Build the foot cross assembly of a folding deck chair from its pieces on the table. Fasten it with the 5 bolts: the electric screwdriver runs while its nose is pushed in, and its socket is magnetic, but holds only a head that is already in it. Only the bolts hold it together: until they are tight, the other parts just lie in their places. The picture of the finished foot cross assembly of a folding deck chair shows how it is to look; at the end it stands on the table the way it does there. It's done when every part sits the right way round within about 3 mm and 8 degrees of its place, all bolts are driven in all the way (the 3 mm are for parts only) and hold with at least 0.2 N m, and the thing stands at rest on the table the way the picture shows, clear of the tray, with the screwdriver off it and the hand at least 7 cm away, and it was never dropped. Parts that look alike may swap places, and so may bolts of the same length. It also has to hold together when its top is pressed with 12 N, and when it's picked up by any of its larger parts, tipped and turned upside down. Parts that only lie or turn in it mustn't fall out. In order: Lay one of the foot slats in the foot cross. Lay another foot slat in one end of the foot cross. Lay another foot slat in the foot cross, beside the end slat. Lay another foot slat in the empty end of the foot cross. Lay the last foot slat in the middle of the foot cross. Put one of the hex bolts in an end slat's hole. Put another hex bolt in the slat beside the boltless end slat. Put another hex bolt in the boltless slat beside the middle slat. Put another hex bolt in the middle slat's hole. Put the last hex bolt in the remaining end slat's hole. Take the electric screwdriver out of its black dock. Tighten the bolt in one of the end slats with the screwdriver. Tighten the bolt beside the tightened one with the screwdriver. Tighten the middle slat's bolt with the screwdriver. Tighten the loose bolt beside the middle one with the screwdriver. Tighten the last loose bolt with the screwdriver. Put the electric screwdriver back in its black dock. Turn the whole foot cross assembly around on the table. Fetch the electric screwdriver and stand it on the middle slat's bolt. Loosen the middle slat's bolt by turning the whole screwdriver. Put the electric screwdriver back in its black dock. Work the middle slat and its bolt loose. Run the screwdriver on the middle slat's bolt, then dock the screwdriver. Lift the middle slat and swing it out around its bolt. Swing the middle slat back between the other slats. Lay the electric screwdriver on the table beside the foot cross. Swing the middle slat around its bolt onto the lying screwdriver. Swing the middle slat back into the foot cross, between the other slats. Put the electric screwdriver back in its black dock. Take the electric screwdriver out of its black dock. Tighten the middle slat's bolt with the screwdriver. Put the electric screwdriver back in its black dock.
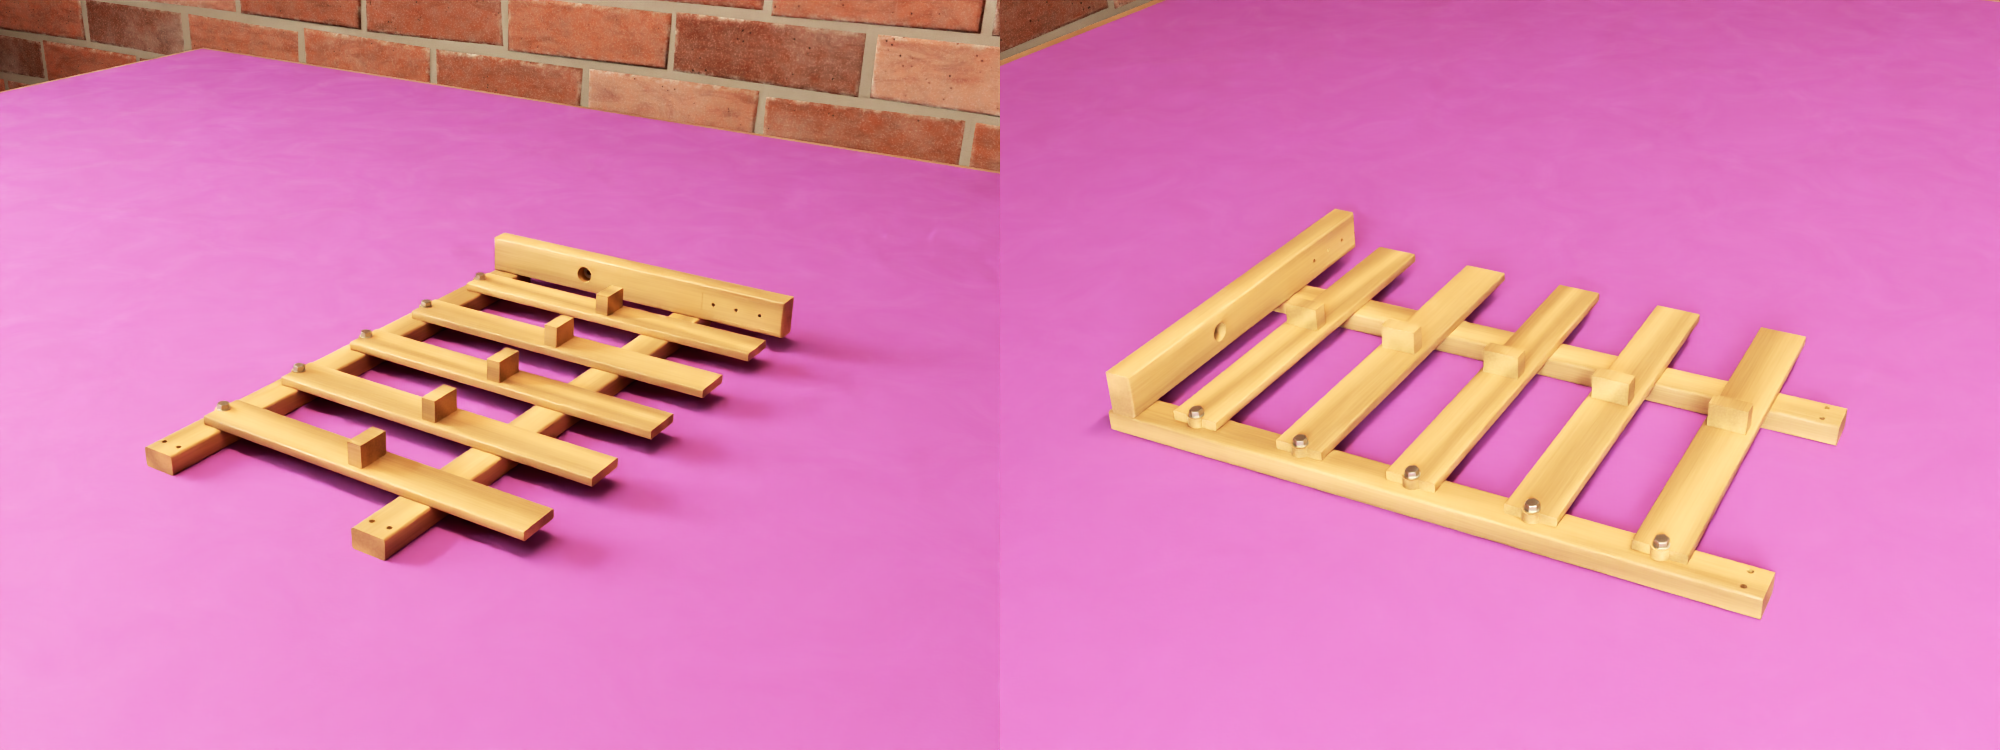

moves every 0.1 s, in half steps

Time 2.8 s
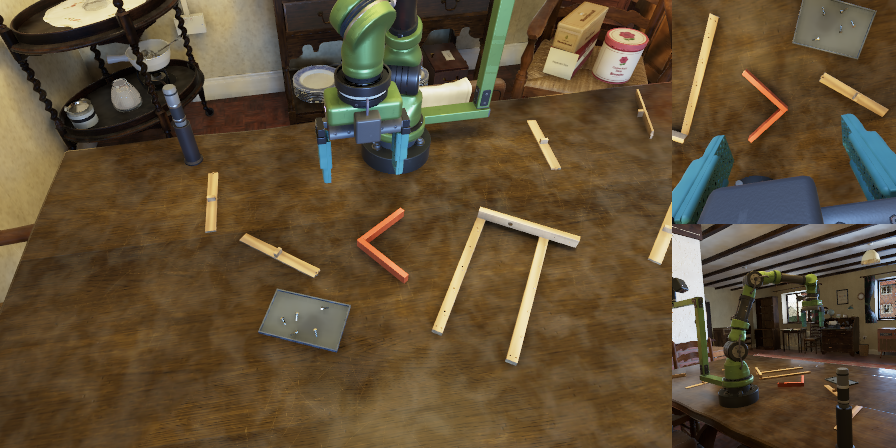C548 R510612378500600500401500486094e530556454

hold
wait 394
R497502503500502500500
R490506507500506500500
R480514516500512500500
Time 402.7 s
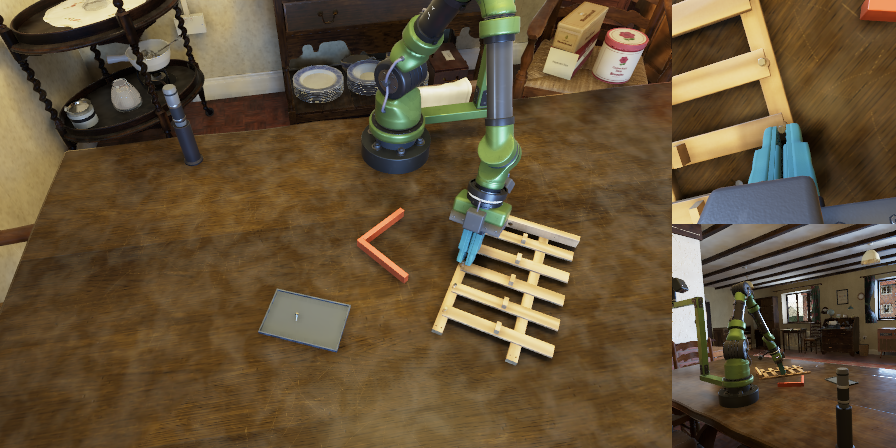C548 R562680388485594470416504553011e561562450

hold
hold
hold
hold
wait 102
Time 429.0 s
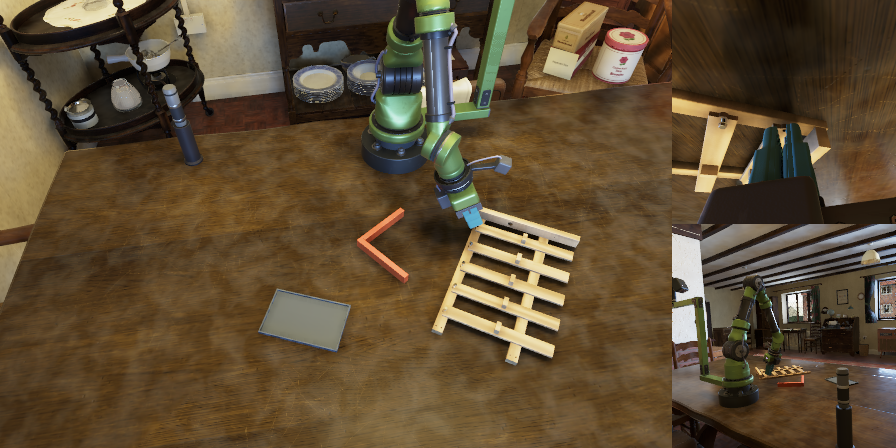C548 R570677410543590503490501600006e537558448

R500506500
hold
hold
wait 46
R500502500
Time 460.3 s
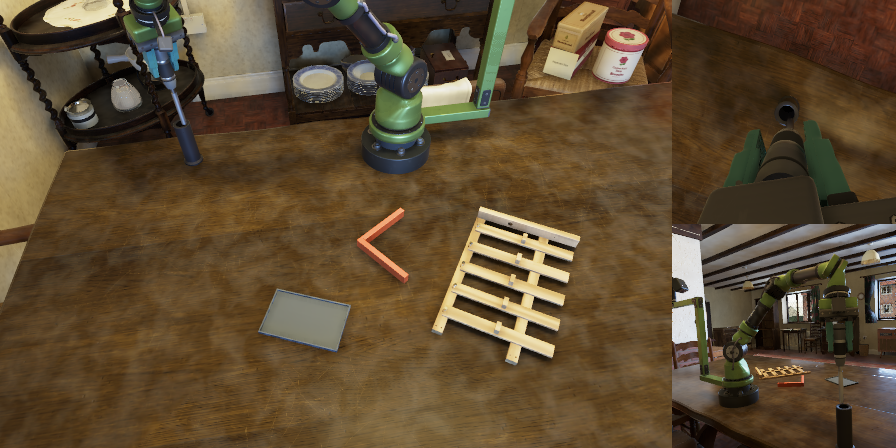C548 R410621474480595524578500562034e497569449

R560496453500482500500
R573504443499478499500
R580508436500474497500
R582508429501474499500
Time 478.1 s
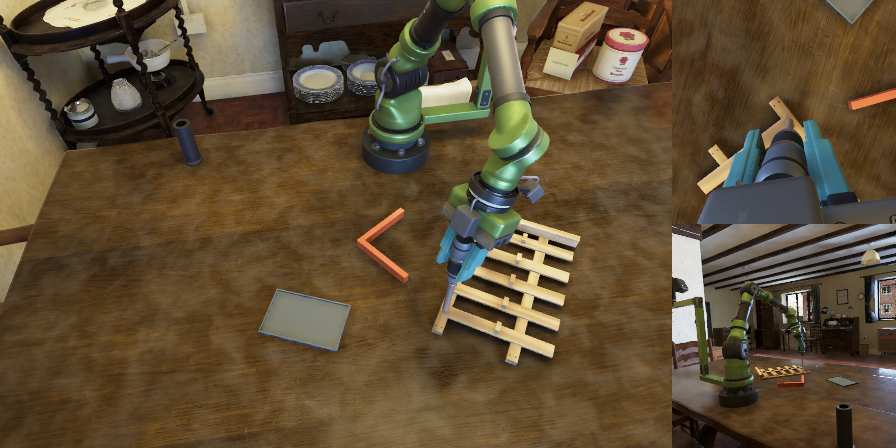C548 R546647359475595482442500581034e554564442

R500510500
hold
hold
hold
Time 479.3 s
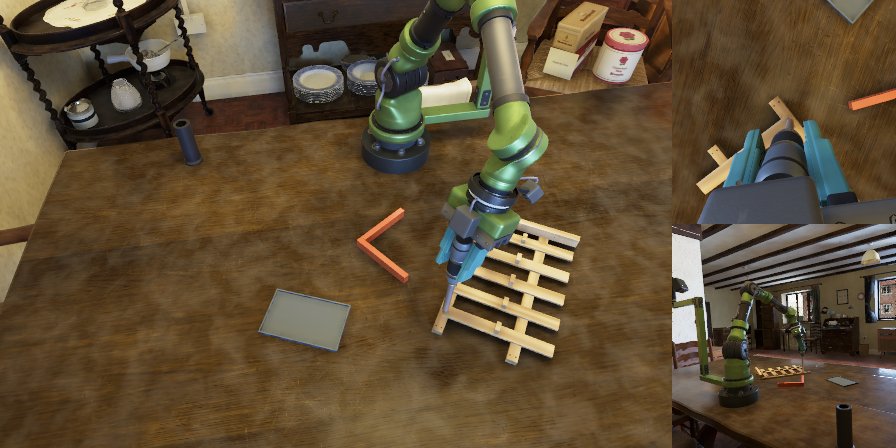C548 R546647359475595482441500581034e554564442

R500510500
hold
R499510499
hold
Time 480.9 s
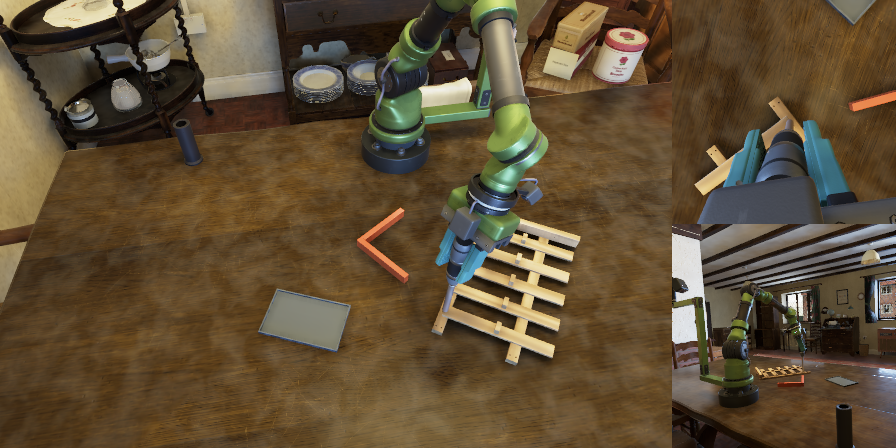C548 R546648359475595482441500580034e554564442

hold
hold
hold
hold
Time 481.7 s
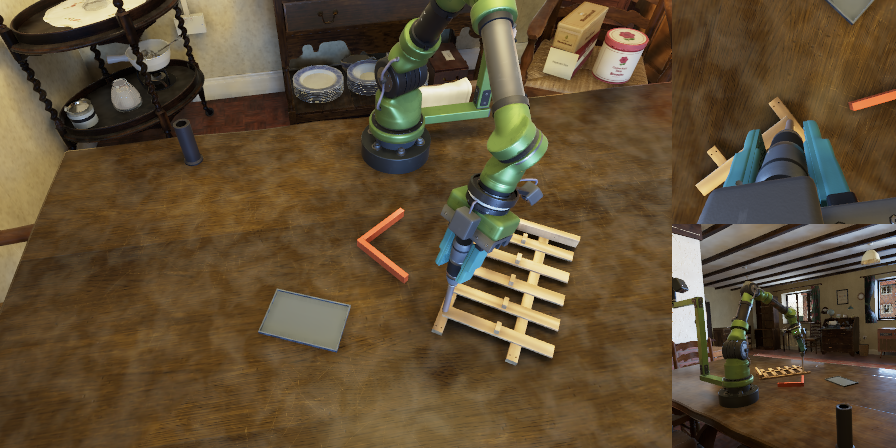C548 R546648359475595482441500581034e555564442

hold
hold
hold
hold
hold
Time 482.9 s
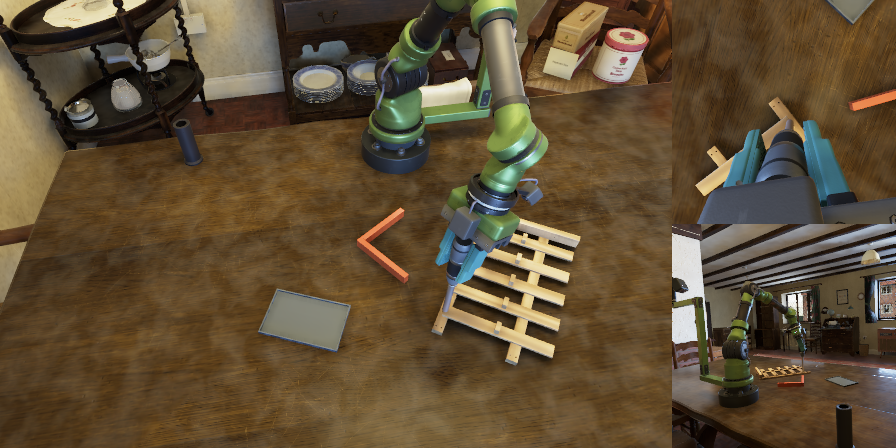C548 R546648359475595482441500581034e555564442

R505504514490500504500
R509502524483500508500
R514500533476500512500
R518504537473500515500
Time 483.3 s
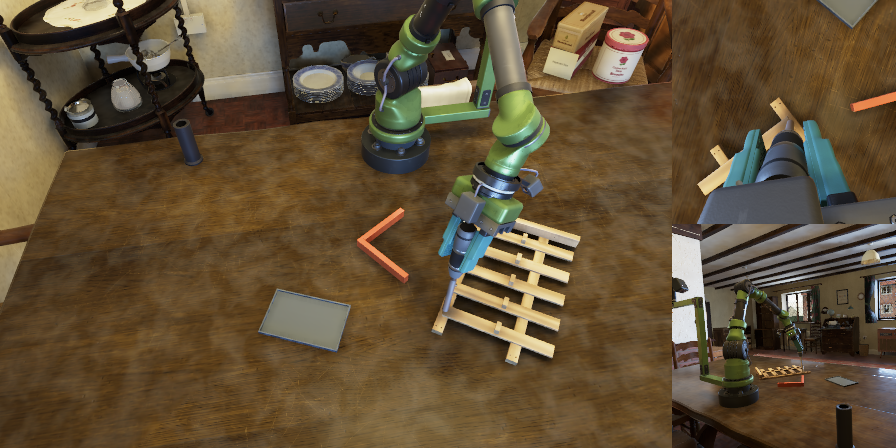C548 R548647364469589468441508580034e555560451

R520510539473502515500
R518512537474502513500
R517514536476500512500
R513512526481500509500e513500520
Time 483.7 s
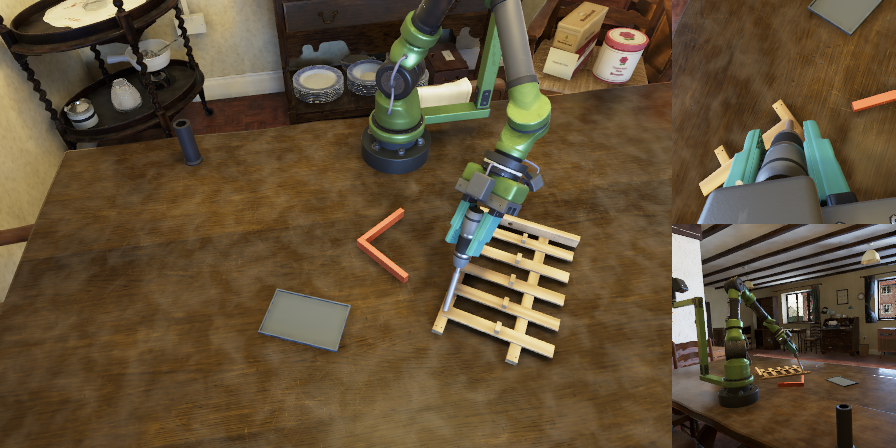C548 R552648371459576449440519577034e560558461

R509506513488500505500
R504498504
R501488501e480494499
R500480500503500497500
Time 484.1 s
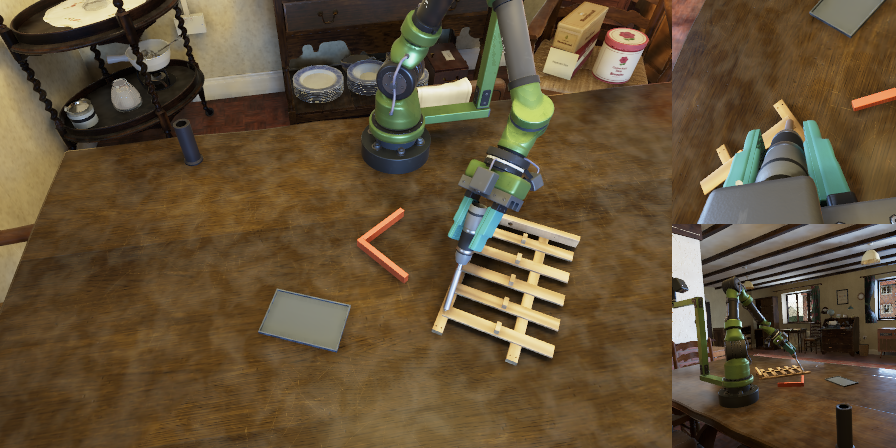C548 R553648373457572446439521577034e559558462

R499478499507500496500
R499482499517500492500
R499484499526500487500
R499488499530500485500
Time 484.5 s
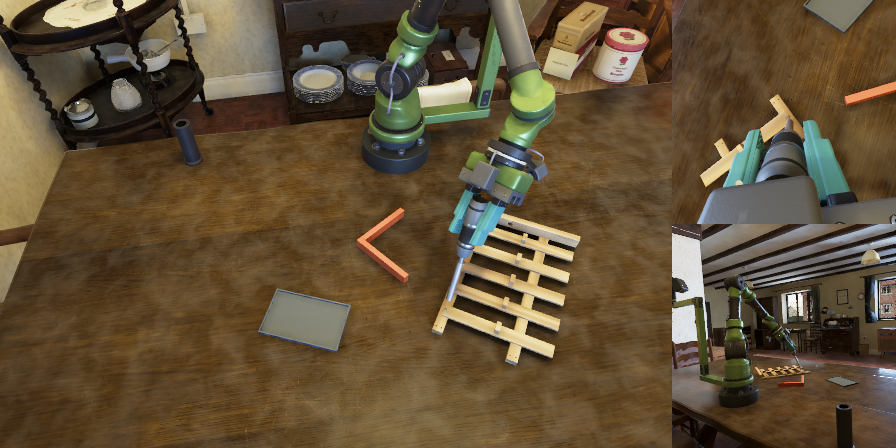C548 R553644373462581456441515579034e554556461

R497490497532498484500
R497494494530498483500
R497500494527500485500
R500502497519500491500
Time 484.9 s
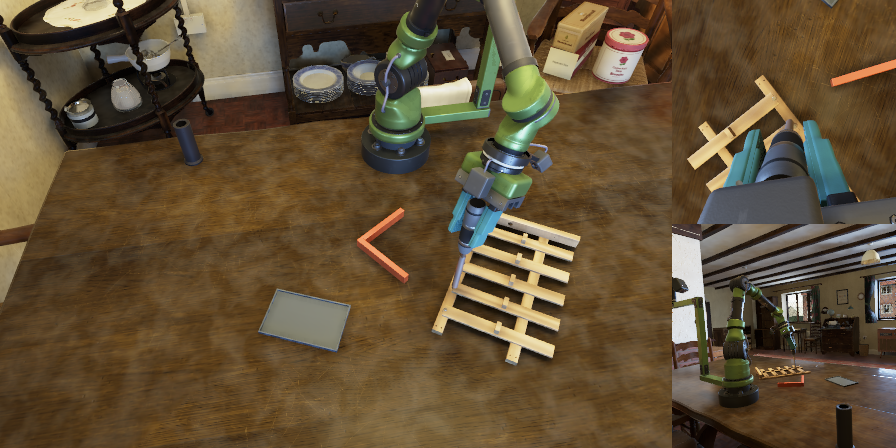C548 R552643372473593476442504581034e553558455

R500502497512498495500
hold
hold
hold
R500498500
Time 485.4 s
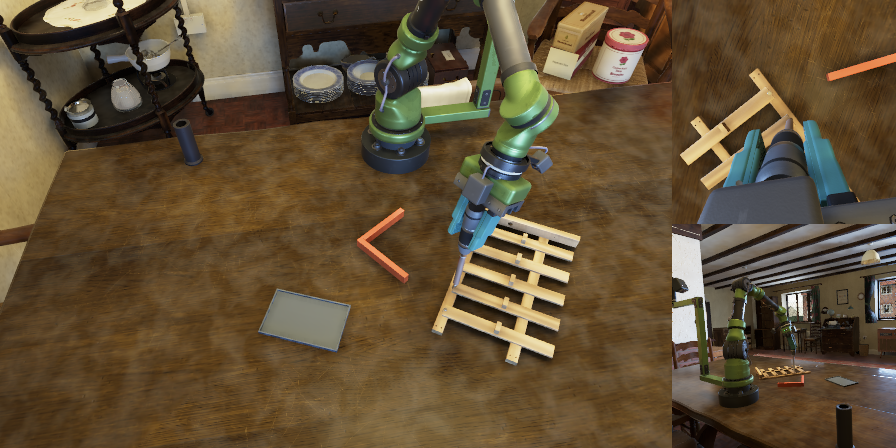C548 R552644372475595481441501581034e553559453

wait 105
R501500501
R500502503
R500504503
R499506501
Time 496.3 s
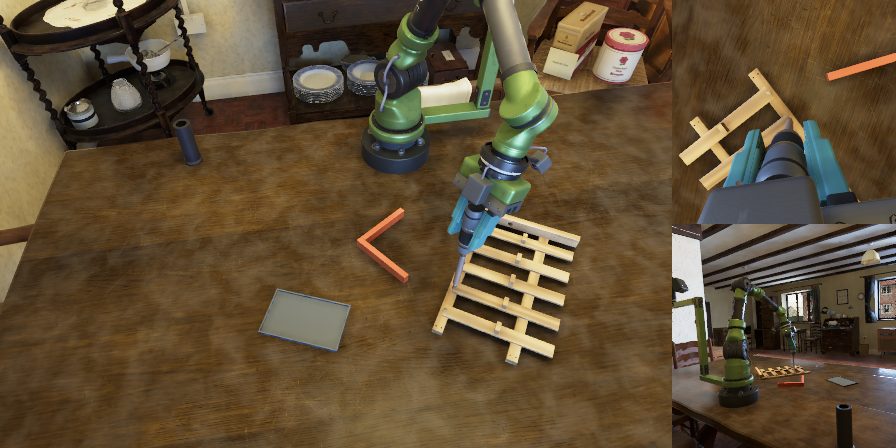C548 R552644372475595481441501581034e553558453

R500506500
R500506500
R501508501
R501510501
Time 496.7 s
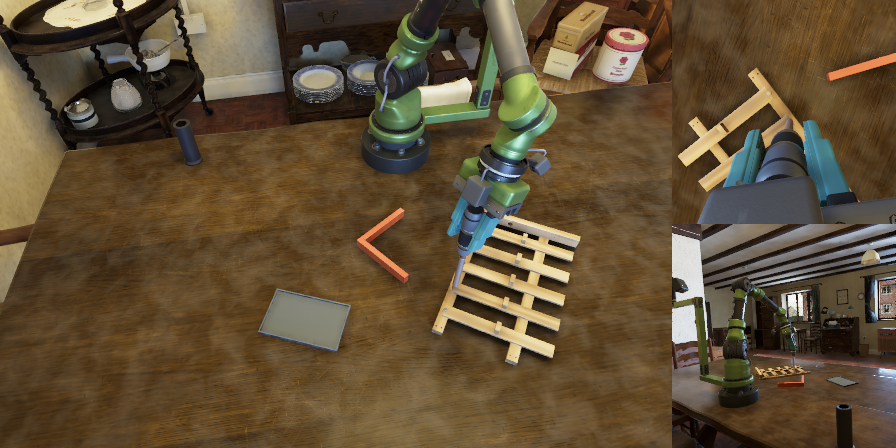C548 R552645372475595481441501581034e553559453

R501512501
R501514501
R499512501
R499510501
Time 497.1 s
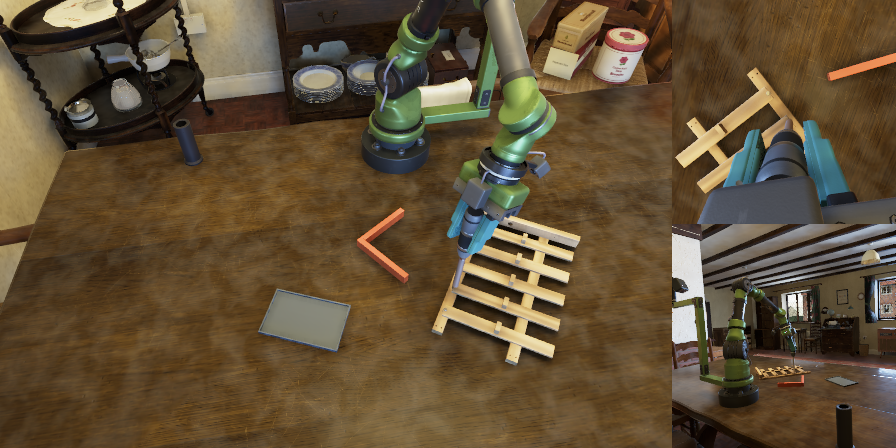C548 R552647372475595480441501581034e554559453

hold
hold
hold
R500510500
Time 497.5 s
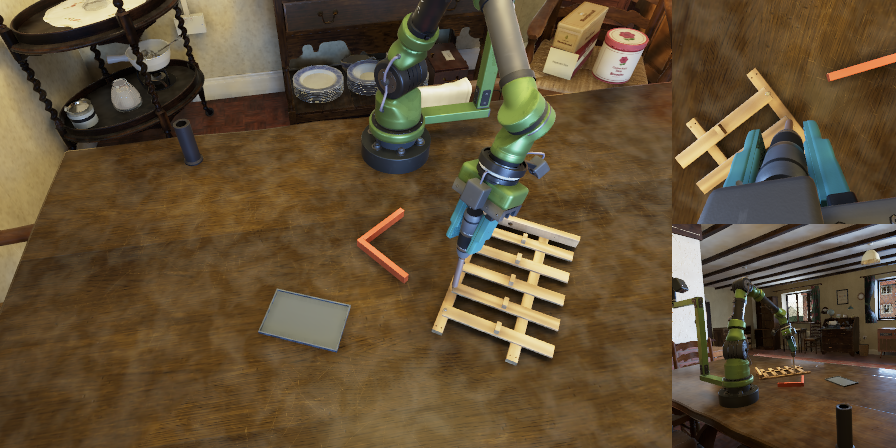C548 R552647372475595481441501581034e554559453

hold
hold
R501508501
hold
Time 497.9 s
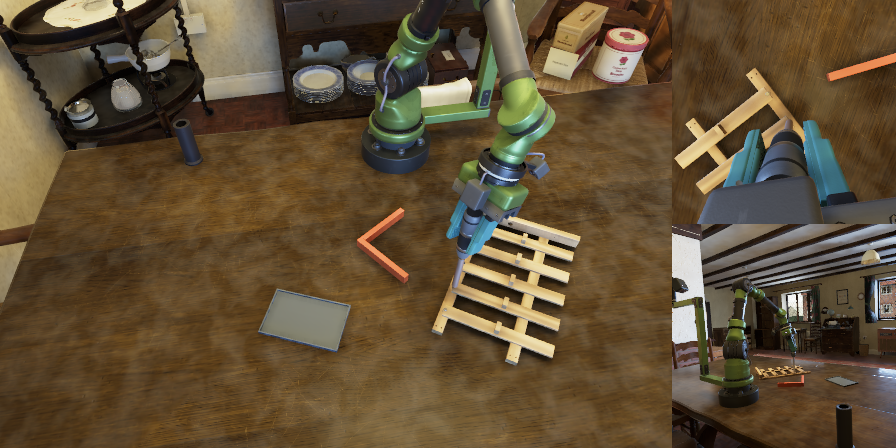C548 R552647372475595481441501581034e554559452

hold
hold
hold
R501510501
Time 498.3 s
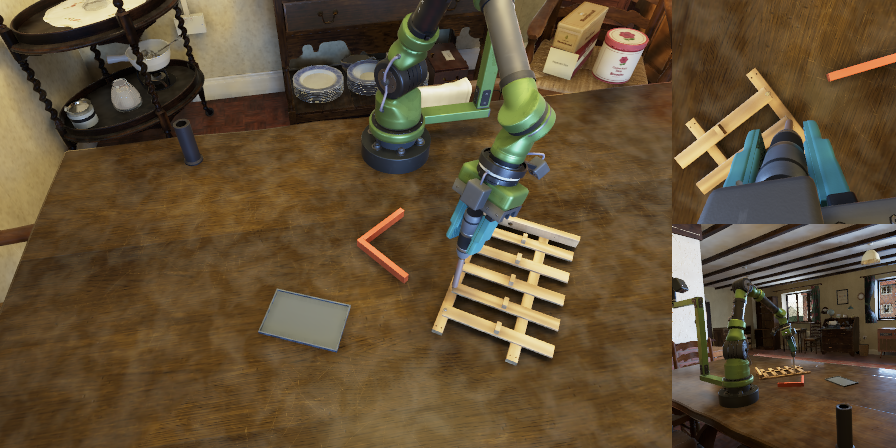C548 R552647372475595481441501581034e554559452

hold
hold
hold
hold
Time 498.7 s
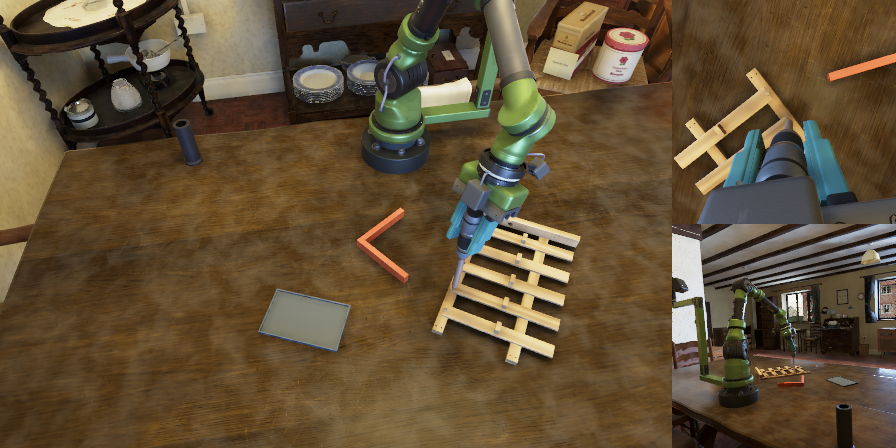C548 R552647372474595481441501581034e554559452

hold
R500510500
hold
hold
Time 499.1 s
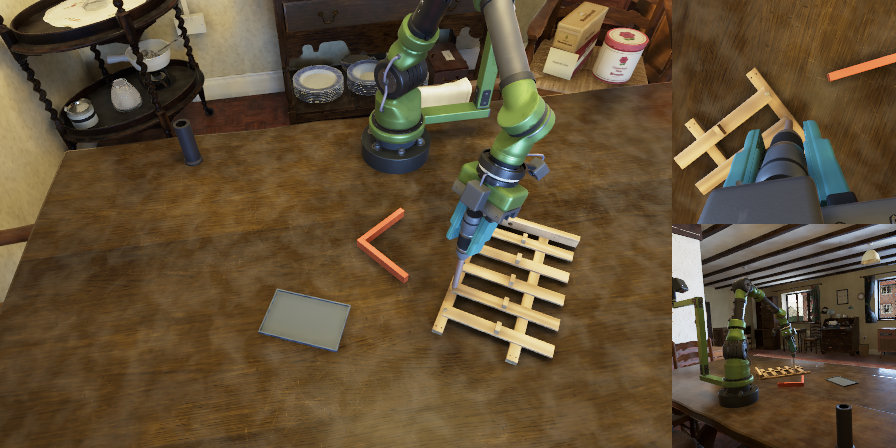C548 R552647372475595481441501581034e554559452

R501508501
hold
hold
hold
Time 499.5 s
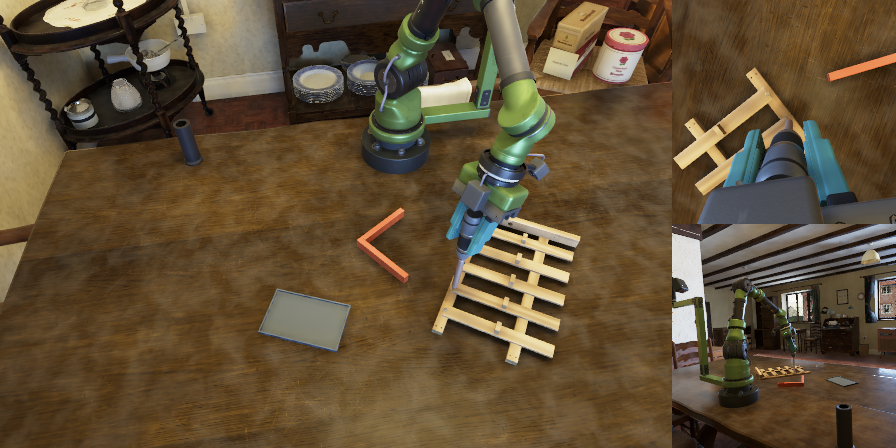C548 R552647372475595481441501581034e554559452

hold
R501508501
hold
R501510501
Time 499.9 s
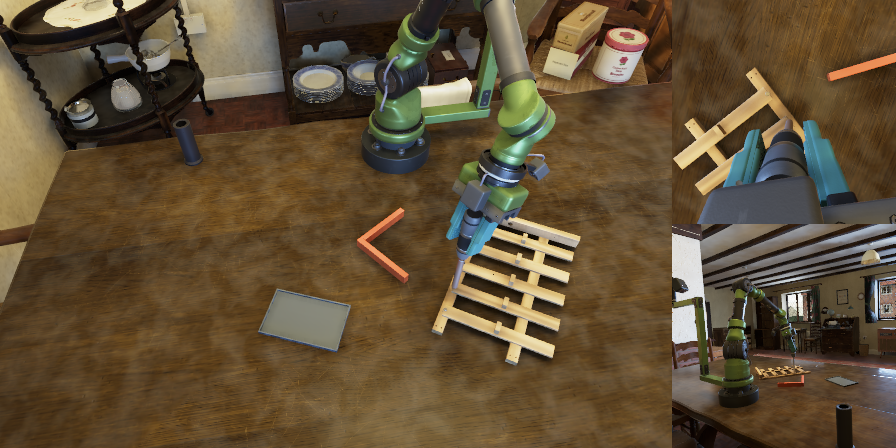C548 R552648372474595481441501581034e554559452

hold
hold
hold
hold
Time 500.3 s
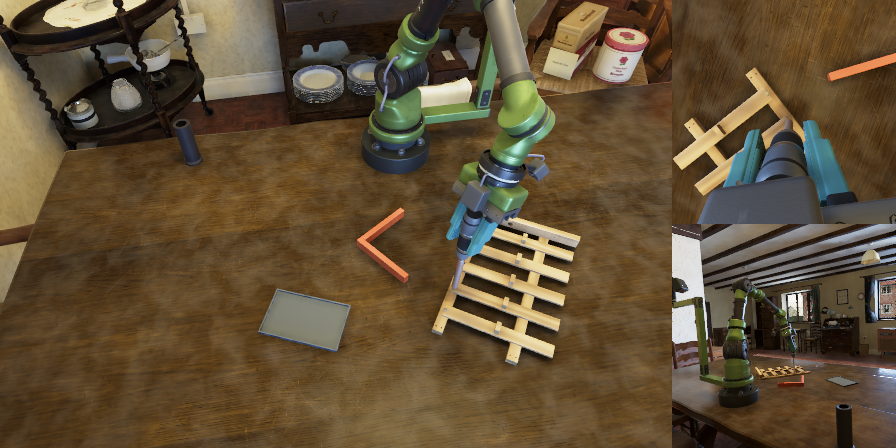C548 R552648372474595481441501581034e554559452

hold
hold
hold
hold
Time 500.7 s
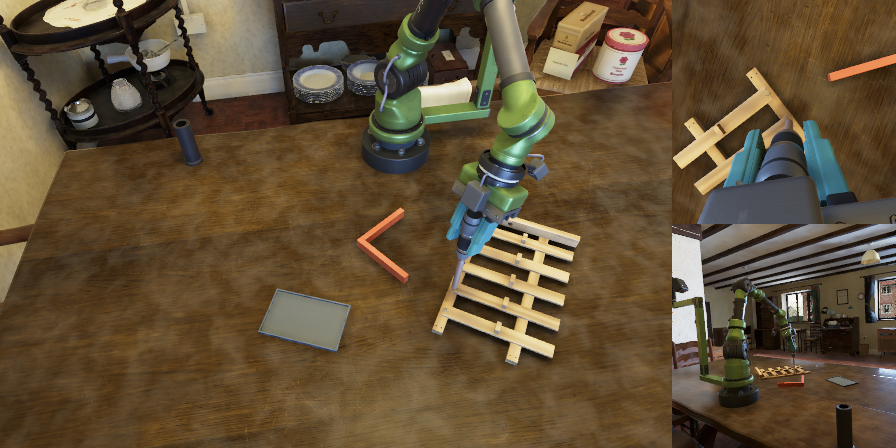C548 R552648372475595481441501581034e554559452

hold
hold
hold
hold
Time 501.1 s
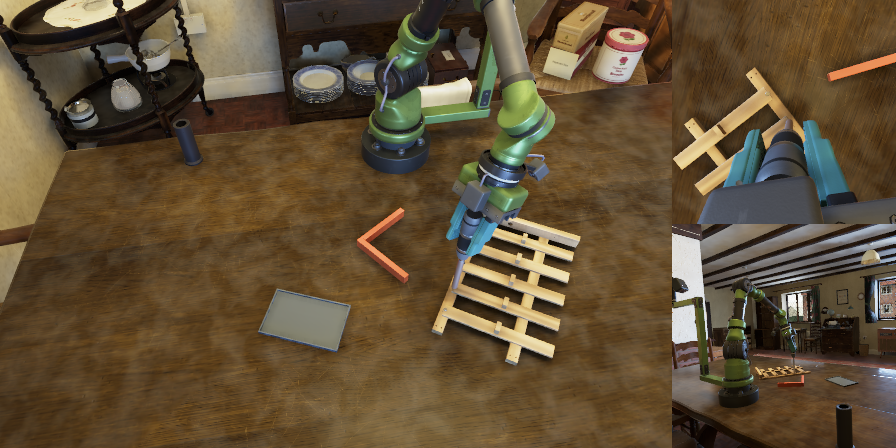C548 R552648372475595481441501581034e554559452

hold
hold
hold
hold
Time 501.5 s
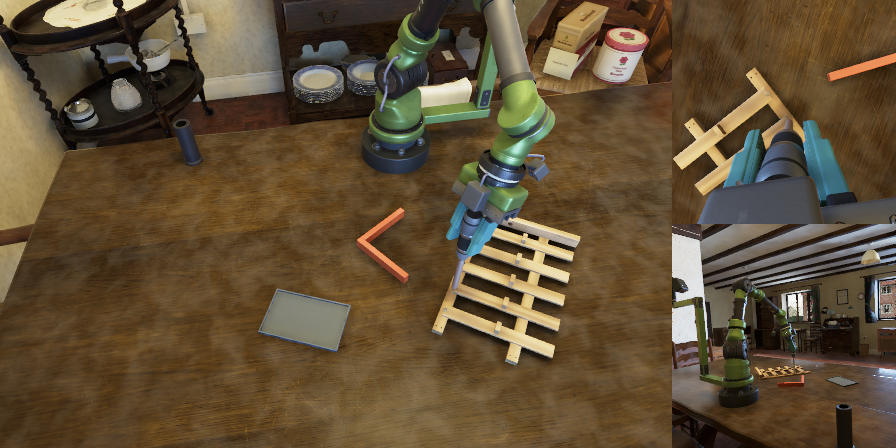C548 R552648372475595481441501581034e554559452

hold
hold
hold
hold
hold
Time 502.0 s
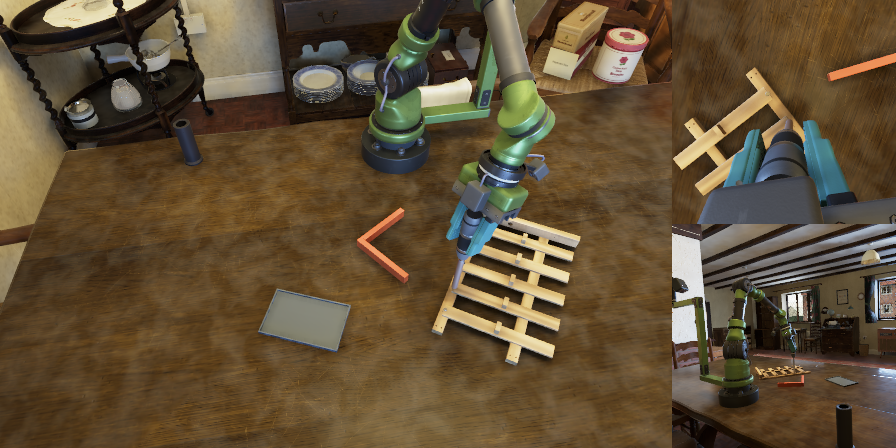C548 R552648372475595481441501581034e554559452

hold
R501504507497500500500
R502502514493500501500
R508500526486502508500
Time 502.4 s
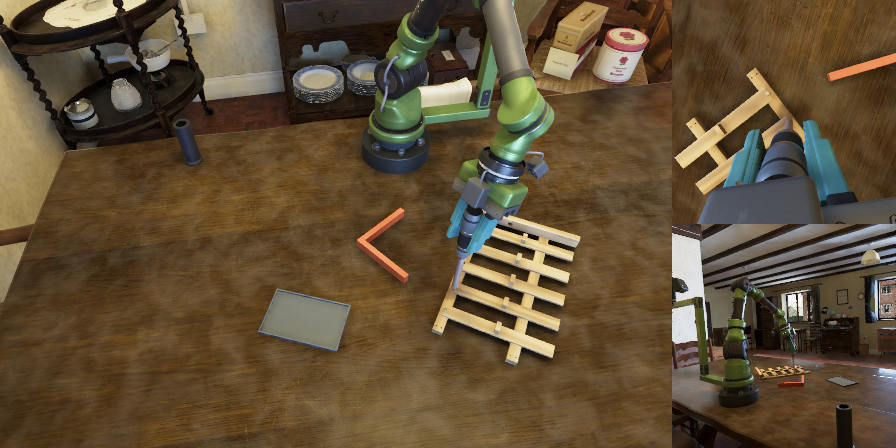C548 R552647373474594477441503581034e553558454

R513498534477502513500
R517504539474500516500
R518508537473500515500
R518510537474500513500
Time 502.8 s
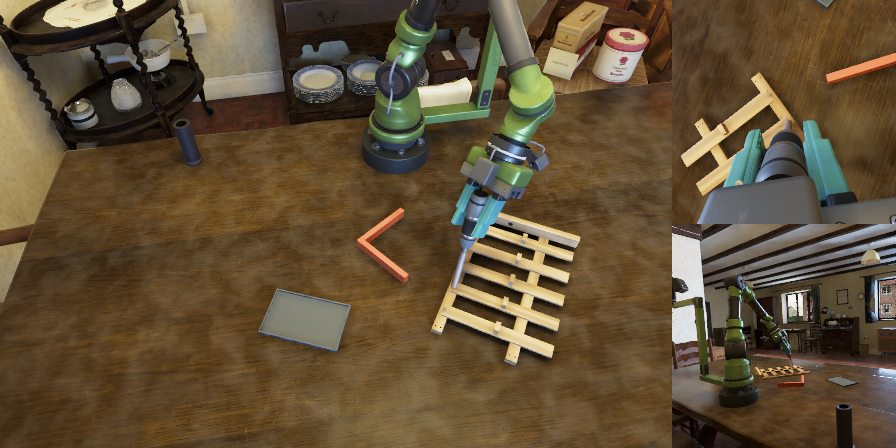C548 R556648381463583458440513579034e552556464

R519512535476500512500e498496515
R516508523480500508500
R510502510489500502500
R506494503
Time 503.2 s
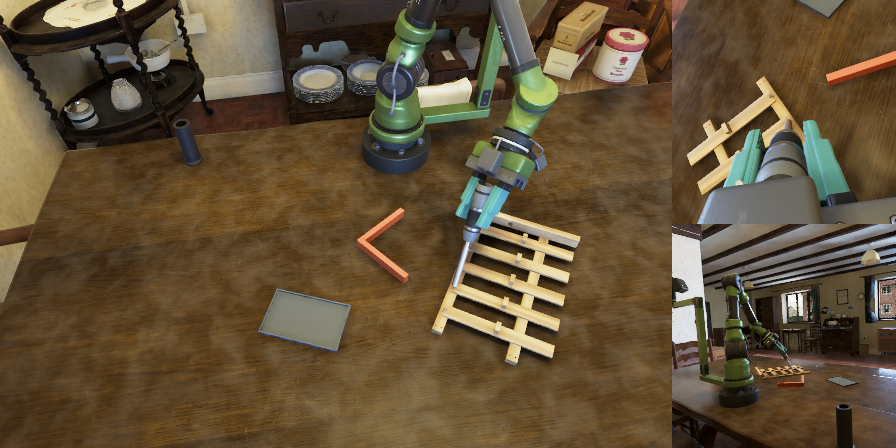C548 R559649386457572446439521576034e553555466

R503488500e485496498
R500482500503500497500
R499480499507500496500
R499482499517500492500
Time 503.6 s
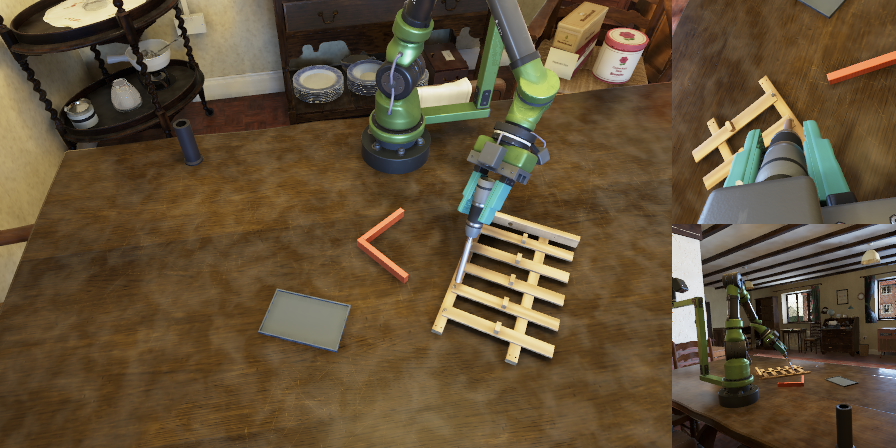C548 R559646386459575448439520577034e549554467

R499484499527502488500
R499488496530500485500
R497492494530500485500
R497496494530500485500
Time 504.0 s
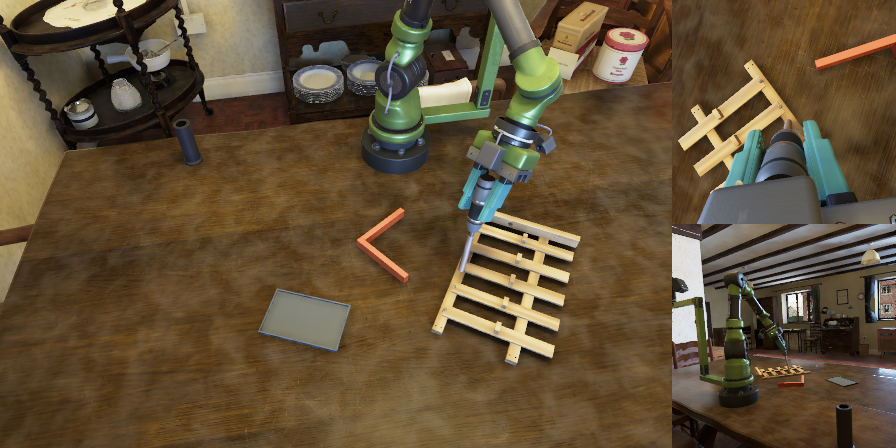C548 R559643385467588466441509581034e547554465

R499500496527498485500
R497500497520498489500
R500500497512500495500
hold
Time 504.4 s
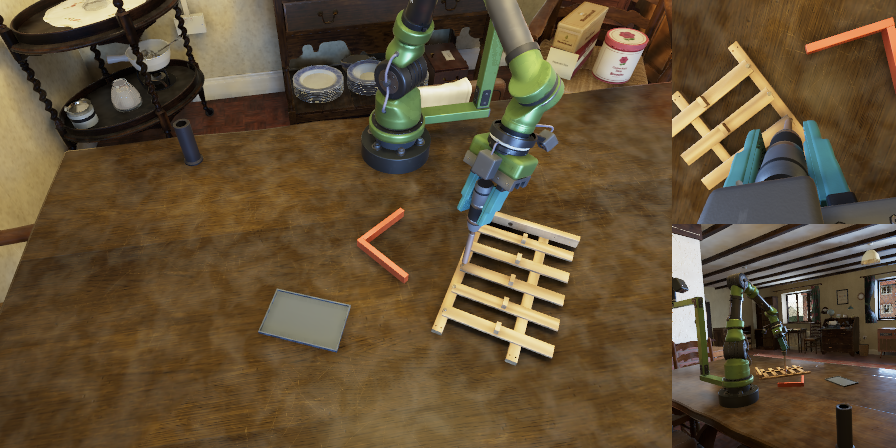C548 R558644384475595481441501581034e549555461

hold
R500500500500500500500
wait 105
R499498501
R497502503
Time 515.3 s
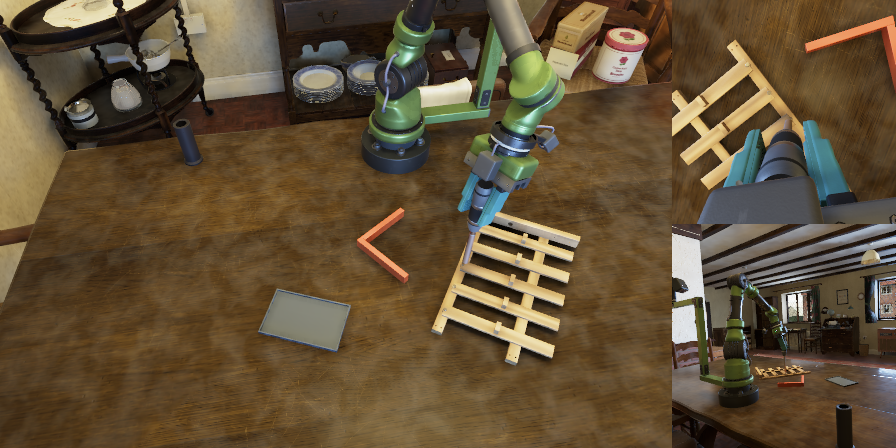C548 R558644384475595481442501581034e549555461

R497504503
R497504503
R499506501
R500506500
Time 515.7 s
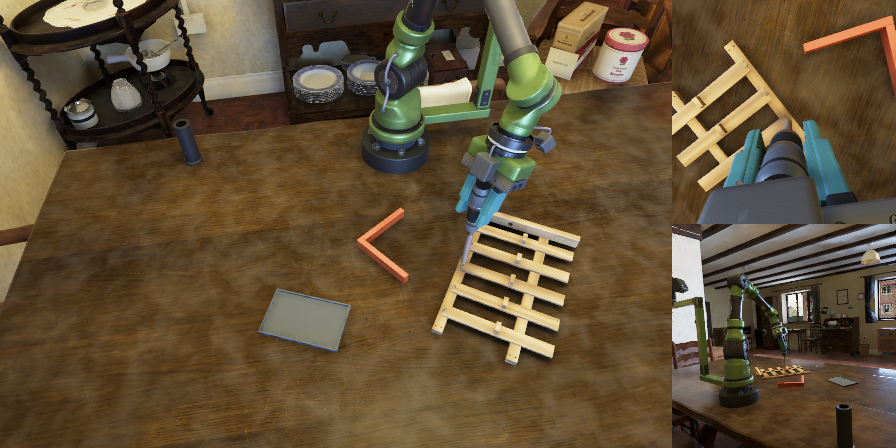C548 R558645385475595481442501581034e549555461

R500508500
R499510501
R499512501
R499514501
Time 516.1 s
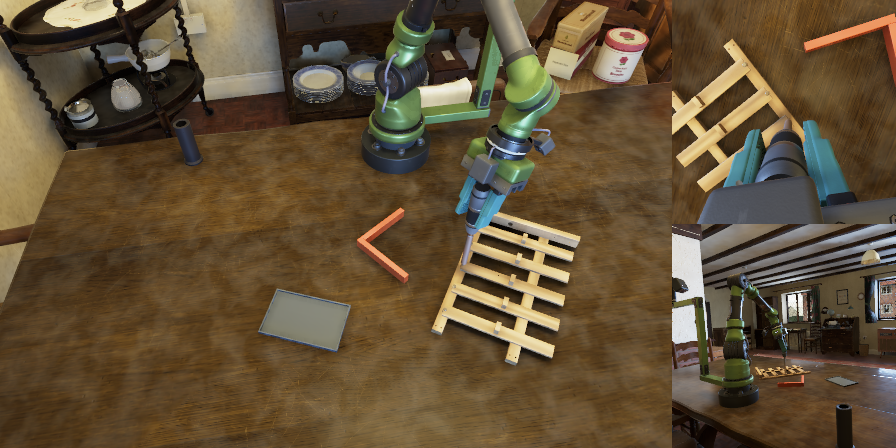C548 R558646385476595481442501581034e549555461

R499514501
hold
R497512500
hold
